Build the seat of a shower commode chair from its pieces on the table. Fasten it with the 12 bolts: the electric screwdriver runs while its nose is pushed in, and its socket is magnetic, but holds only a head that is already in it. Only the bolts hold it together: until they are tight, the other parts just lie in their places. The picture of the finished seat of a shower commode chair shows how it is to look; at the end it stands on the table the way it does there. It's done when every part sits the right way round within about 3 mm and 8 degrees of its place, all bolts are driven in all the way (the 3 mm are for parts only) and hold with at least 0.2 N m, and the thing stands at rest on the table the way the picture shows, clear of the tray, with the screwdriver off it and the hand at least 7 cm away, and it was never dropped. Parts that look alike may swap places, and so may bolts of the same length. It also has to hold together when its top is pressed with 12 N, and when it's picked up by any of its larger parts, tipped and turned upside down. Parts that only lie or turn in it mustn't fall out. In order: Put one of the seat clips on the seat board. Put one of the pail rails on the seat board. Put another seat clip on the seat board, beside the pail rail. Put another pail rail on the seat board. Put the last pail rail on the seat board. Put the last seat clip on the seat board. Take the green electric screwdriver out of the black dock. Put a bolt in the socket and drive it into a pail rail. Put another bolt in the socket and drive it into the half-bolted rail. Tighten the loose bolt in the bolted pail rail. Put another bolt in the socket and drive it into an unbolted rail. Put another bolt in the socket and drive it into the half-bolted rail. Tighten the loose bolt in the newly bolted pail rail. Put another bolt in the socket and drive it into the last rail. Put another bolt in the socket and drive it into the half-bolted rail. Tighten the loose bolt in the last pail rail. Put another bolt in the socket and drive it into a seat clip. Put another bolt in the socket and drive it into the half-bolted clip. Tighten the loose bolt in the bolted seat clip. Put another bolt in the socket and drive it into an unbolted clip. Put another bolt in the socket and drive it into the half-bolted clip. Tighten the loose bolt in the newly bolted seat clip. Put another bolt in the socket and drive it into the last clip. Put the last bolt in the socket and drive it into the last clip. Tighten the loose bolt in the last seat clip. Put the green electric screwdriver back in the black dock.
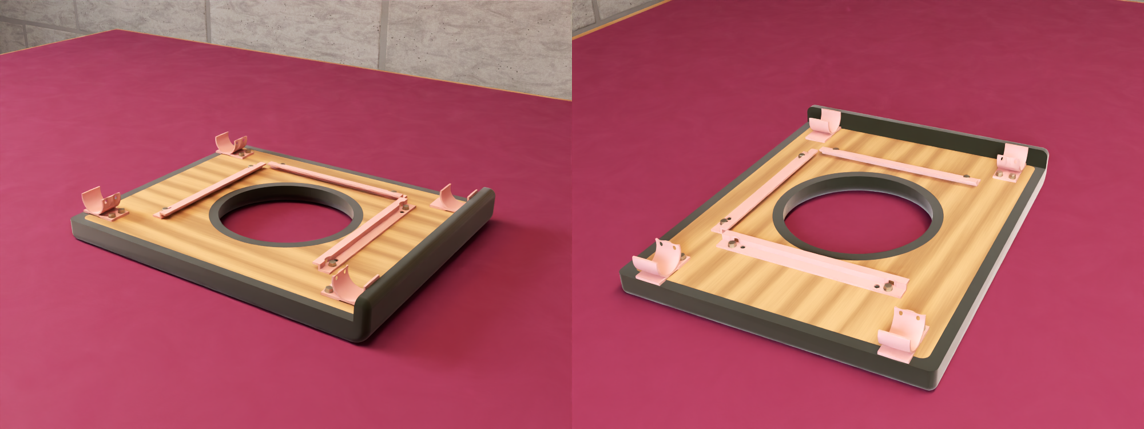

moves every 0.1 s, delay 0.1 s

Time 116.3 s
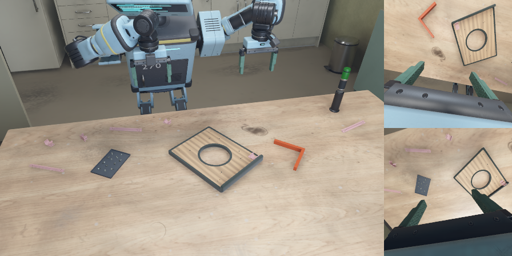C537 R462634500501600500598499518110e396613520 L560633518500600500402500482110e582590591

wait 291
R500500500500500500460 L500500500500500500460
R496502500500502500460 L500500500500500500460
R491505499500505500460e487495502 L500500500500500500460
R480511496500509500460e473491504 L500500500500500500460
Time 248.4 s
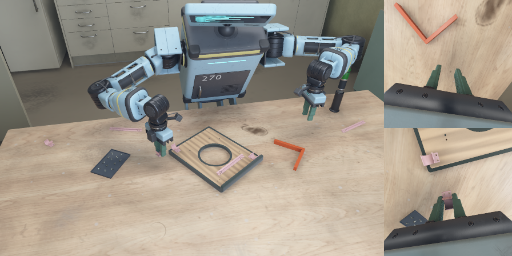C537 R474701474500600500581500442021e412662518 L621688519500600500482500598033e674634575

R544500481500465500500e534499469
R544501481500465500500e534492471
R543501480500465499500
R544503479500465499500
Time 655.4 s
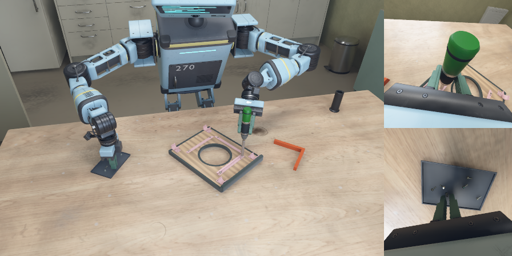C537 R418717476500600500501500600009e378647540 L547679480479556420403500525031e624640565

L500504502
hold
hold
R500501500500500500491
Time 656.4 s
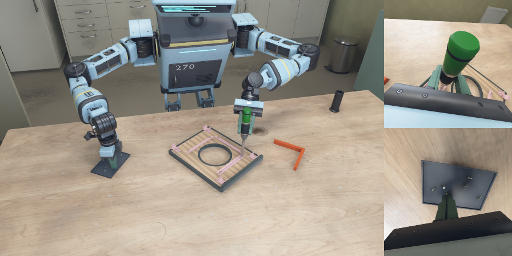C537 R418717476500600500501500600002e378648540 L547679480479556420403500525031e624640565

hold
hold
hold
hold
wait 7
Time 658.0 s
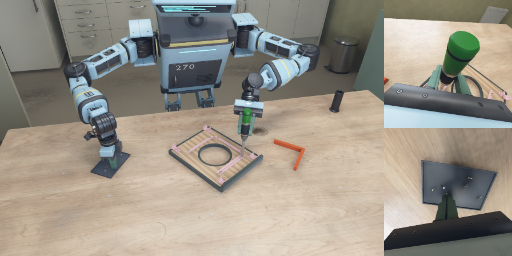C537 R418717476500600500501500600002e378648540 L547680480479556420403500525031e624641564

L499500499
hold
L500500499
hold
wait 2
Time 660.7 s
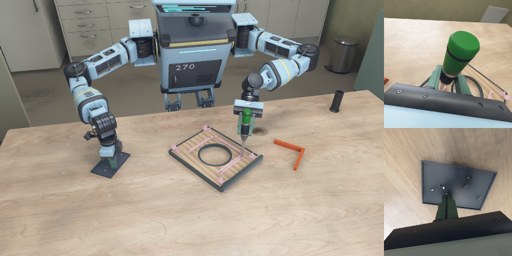C537 R418717476500600500501500600002e378648540 L547680480480556420403501525031e623640564

hold
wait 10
L500501501
L500501502
L500501503
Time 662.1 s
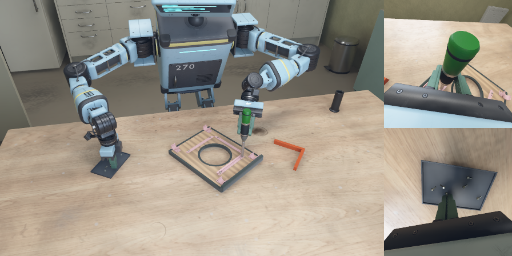C537 R418717476500600500501500600002e378648540 L547680480479555419403501525031e624641564

L500502503
hold
hold
L500501500
L500501499
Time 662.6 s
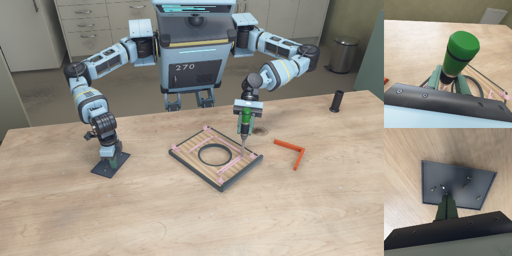C537 R418717476500600500501500600002e378648540 L547680480479554419403501525031e624641565

hold
hold
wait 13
L499500500
L499498501
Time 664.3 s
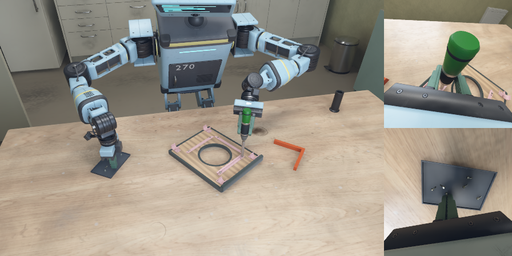C537 R418717476500600500501500600002e378648540 L547680480479555419403501525031e624641565

hold
L499499501
hold
hold
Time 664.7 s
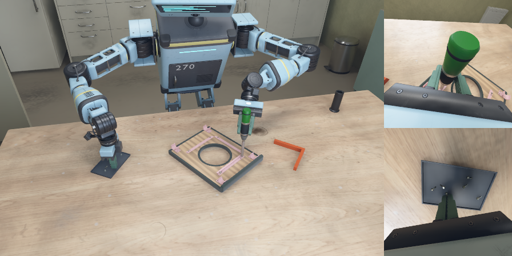C537 R418717476500600500501500600002e378648540 L547680480480555419403501525031e624641564

L499500501
L499501500
hold
hold
hold
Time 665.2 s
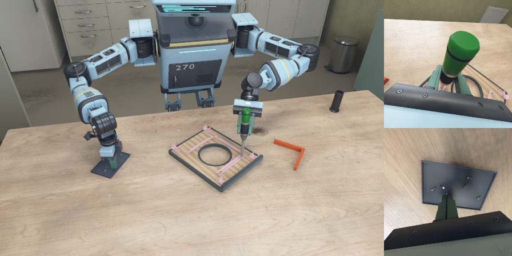C537 R418717476500600500501500600002e378648540 L547680480480555419403501525031e624641564

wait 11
L500501499
L501501498
L501500497
L501500497
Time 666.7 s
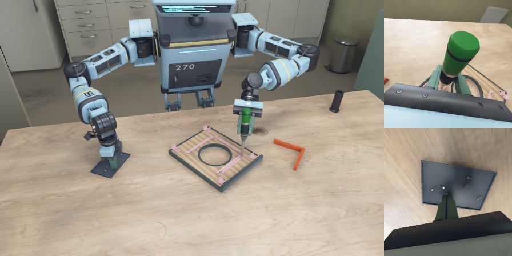C537 R418717476500600500501500600002e378648540 L547680480479556420403500525031e624641564

L501500497
L501500498
L500500499
L500500500
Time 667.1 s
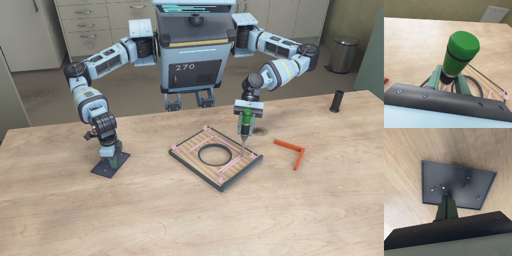C537 R418717476500600500501500600002e378648540 L547680480479556420403500525031e624641564

hold
L500500500
hold
hold
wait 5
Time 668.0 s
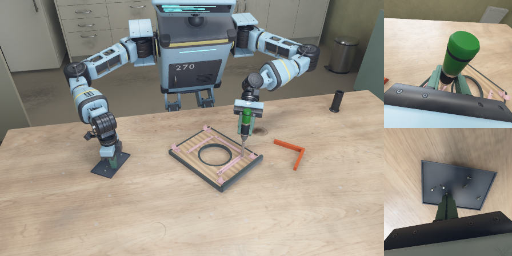C537 R418717476500600500501500600002e378648540 L547680480479556420403500525031e624641564

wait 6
R500497500
R500491501 L500501500
R501481500500502499500 L500503501
R503473501500504499500 L500505501
R512476502501512497500 L500506501
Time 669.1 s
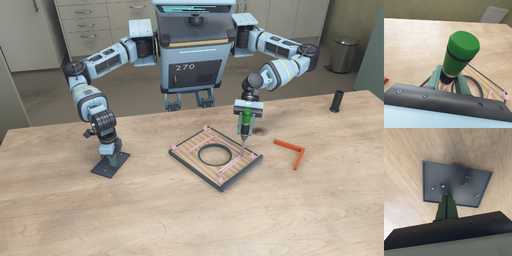C537 R418711476501600500503500600002e377646541 L547680480479555419403500525031e624641565

R522484503502521495500 L500507500
R531492505503529493500
R535497507503534491500
R535499508505535491500e503501497
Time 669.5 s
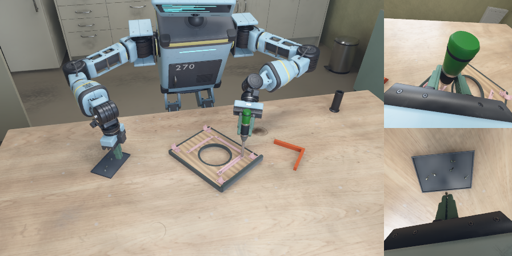C537 R429705479509600501536496593002e378646540 L547681480479555419403500525031e624642565

R534500508507535491500 L500506500
R536499507508536491500
R536499506509536491500
R537498506510535491500
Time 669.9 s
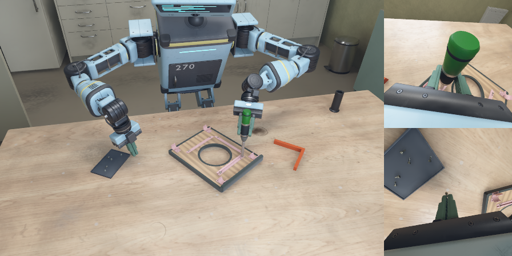C537 R444705482523597502577480561002e381647538 L547681480479555419403501525031e624642565

R537498506511534491500e506502494
R536499506512534491500
R536499507514534492500
R536498507515533492500 L500506499
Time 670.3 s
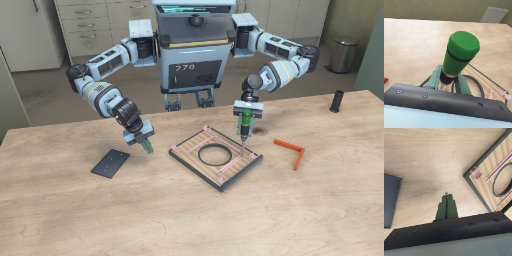C537 R462704485539592503592461505002e384649535 L547681480479555419403501525031e624642565

R536498507516532492500 L501507499
R535499507517532492500
R534499506518532492500e508504495 L500507500
R534498506520531492500
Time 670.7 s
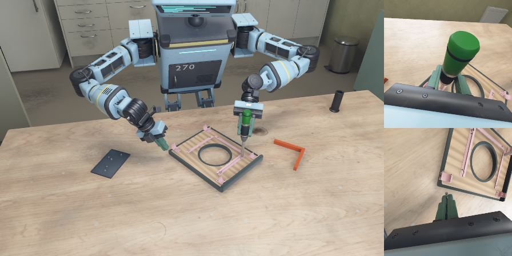C537 R475703488550587504580456459002e388652533 L547681480479555419403500525031e624642565

R534498506521530492500
R535499507522530492500
R535498506522529492500
R534498505523527493500
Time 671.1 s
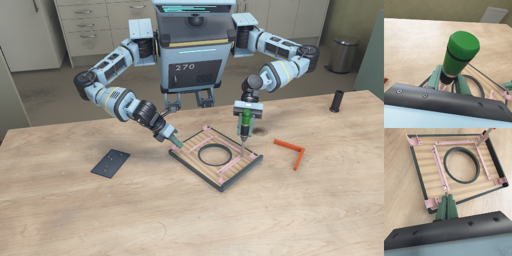C537 R492702491563577506542472414002e393655530 L547681480479555419403501525031e624642565

R533498504523526493500e513504493
R528503504519521494500
R522510504514514496500
R515517502508508498500
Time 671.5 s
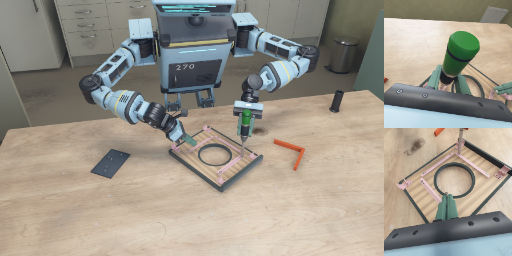C537 R504703493571570507512497401002e398658527 L547681480479555419403500525031e624642565

R510519500503503499500
R506514500
R503509500500500500500
R501507500
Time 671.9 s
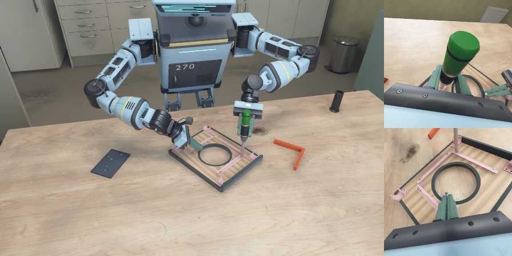C537 R507709494572569507510500400002e401662527 L547681480479555419403500525031e624642565

R500507501
R500505500
R500504499
hold
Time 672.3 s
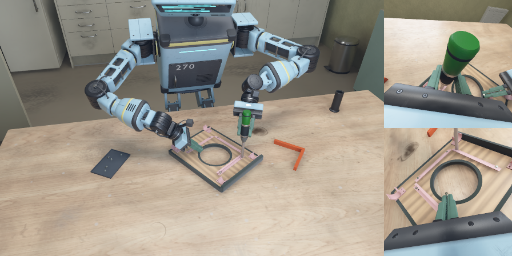C537 R507711494572569506509499400002e401662527 L547681480479555419403501525031e624642565

hold
hold
hold
hold
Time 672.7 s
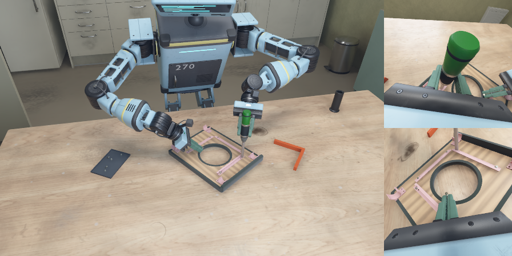C537 R507711494572569507509500400002e401663527 L547681480479555419403501525031e624642565

hold
hold
hold
hold
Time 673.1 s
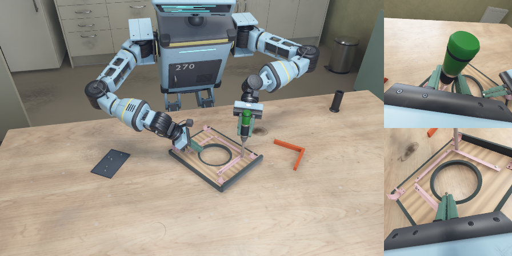C537 R507711494572569507509500400002e401663527 L547681480479555419403501525031e624642565

hold
hold
hold
hold
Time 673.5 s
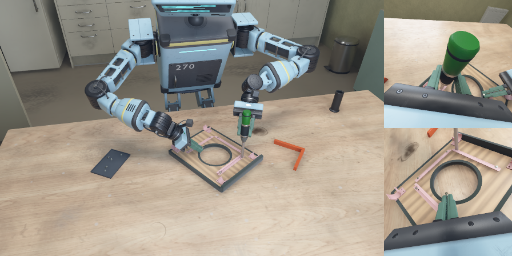C537 R507711494572569507509500400002e401663527 L547681480479555419403501525031e624642565

hold
hold
hold
hold
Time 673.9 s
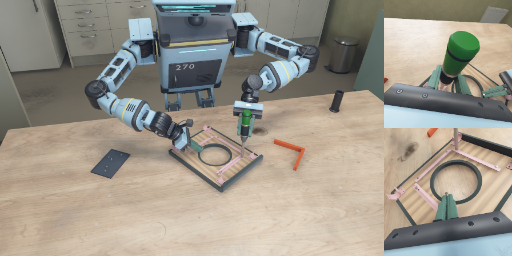C537 R507711494572569507509500400002e401663527 L547681480479555419403501525031e624642565

hold
L500502500
L500498500
L500495500
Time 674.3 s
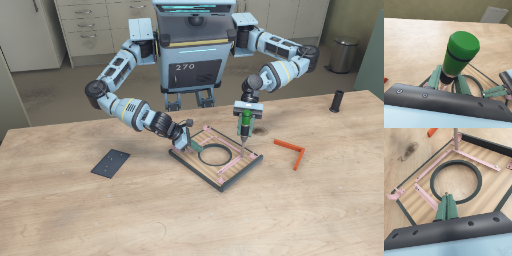C537 R507711494572569507509500400002e401663527 L547681480479555419403501525031e624642565

L500493501
L499489500
L497487499
L489492489
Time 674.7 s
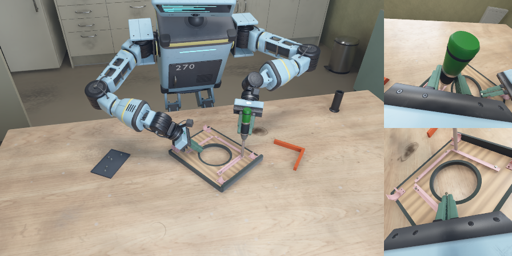C537 R507711494572569506509499400002e401663527 L547678480479556420403500525031e624640564

L478496477
L470497469
L467497466e465496471
L466497467
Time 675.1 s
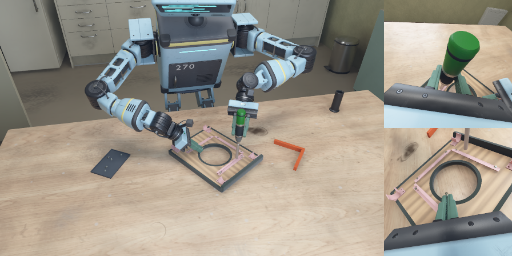C537 R507711494572569506509500400002e401663527 L536676468479556420403500525031e612639553

L467499469
L474500476
L482504485
L491505493
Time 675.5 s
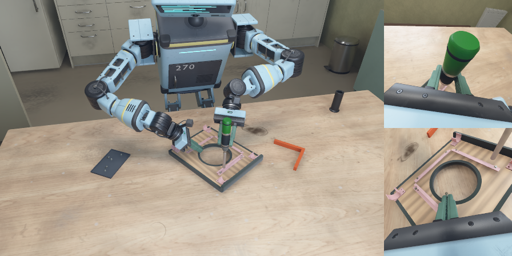C537 R507711494572569507509500400002e401663527 L524676458479556420403500525031e599639546

L497505498
L500504500
L500504501
L500503501
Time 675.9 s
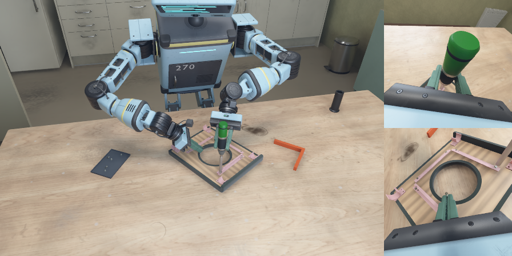C537 R507711494572569506509500400002e401663527 L523678457479556420403500525031e598641545

hold
L501501500
L500501500
L500502500
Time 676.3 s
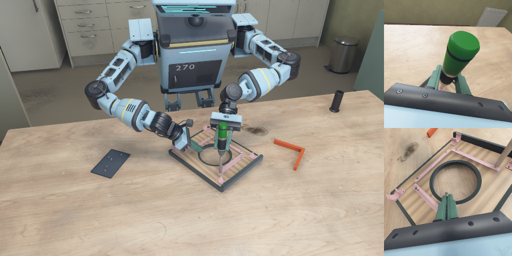C537 R507711494572569506509499400002e401663527 L524679457479556420403500525031e598641545

L499502500
L500503500
L500504500
L500506500
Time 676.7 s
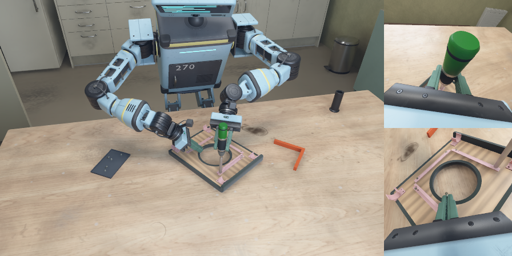C537 R507711494572569506509499400002e401663527 L523679458479555419403500525031e598642545

L500506500
L500507500
L500508499
hold
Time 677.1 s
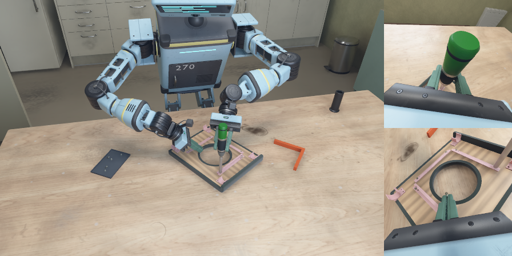C537 R507711494572569506509499400002e401663527 L523680458479555419403501525031e598642545

L500507499
L500508500
hold
hold
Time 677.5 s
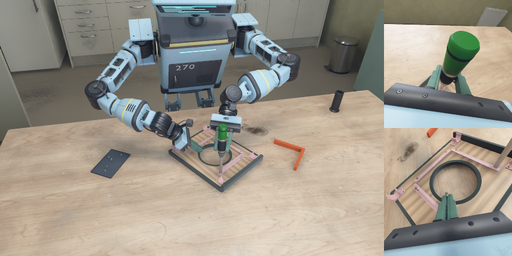C537 R507711494572569506509499400002e401663527 L524681458479555419403501525031e598642545

L500507499
hold
hold
L500506500
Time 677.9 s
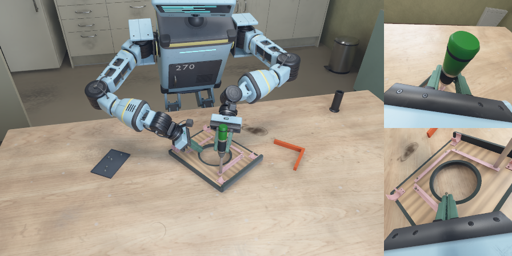C537 R507711494572569506509499400002e401663527 L524681457479555419403501525031e598642545

hold
L499507500
hold
hold
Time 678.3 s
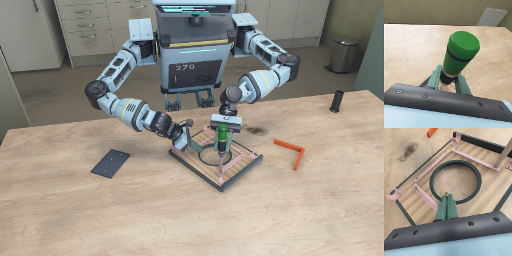C537 R507711494572569506509499400002e401663527 L524681458480555419403501525031e598643545

hold
hold
hold
hold
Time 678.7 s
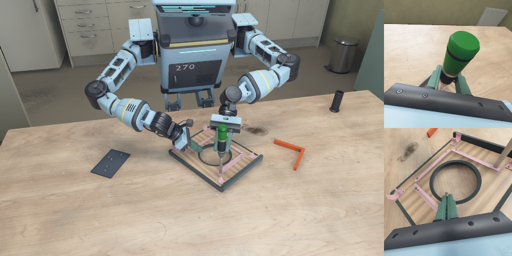C537 R507711494572569506509499400002e401663527 L524681458480555419403501525031e598643545

L500506500
hold
hold
hold
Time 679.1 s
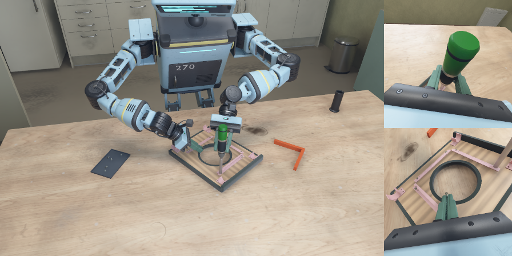C537 R507711494572569506509499400002e401663527 L524681458479555419403501525031e598643545

hold
hold
hold
hold
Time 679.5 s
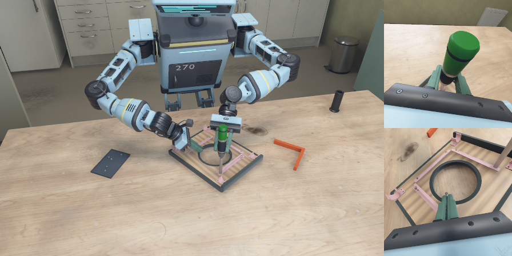C537 R507711494572569506509499400002e401663527 L524681458479555419403501525031e598643545

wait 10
L500504500
L500500500
L500497500
L500495499
L500490500
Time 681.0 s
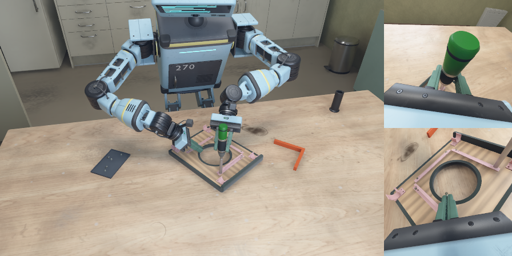C537 R507711494572569507509500400002e401663527 L524680457479556420403500525031e598642545

L499483501
R499500500 L499484501
R499495500 L499488500
R498485501502501500500 L500488502502498502500
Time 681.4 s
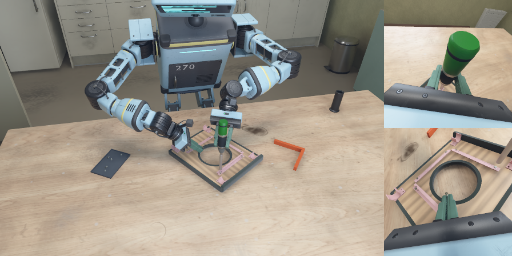C537 R507711494572569507509500400002e401662527 L523675458479556420403500525031e598638545

R494474503505503500500e492485500 L500484508506494504500
R485469509511507499500 L500485516511488507500
R476469516520511499500 L499490524516482510500
R478479516520511499500 L499495528518478510500
